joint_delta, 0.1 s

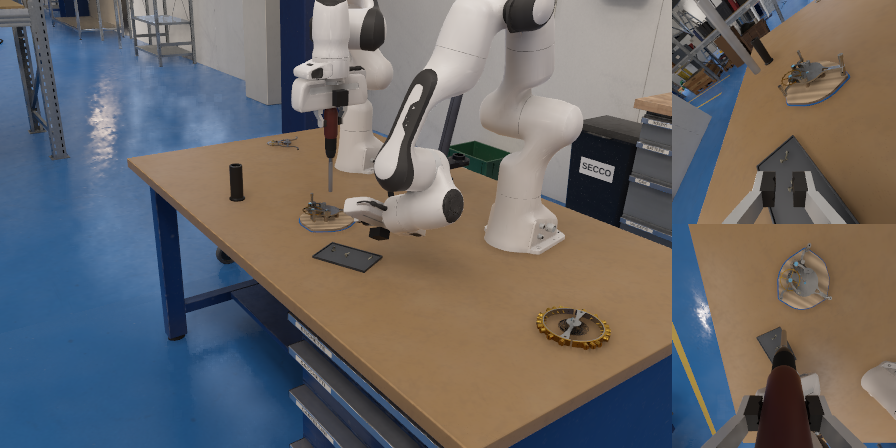R joints 17 12 33 108 -7 62 -38, 466 90 319, 0 2 -100, -100 0 0, 35. L joints -15 17 12 149 90 61 -16, 454 225 100, 16 -90 -42, -87 7 -48, 14. Camera 1313 1358 713, -52 -76 -40, -83 56 2

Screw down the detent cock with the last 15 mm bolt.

R460432488578541480436465 L549456517507487372348500
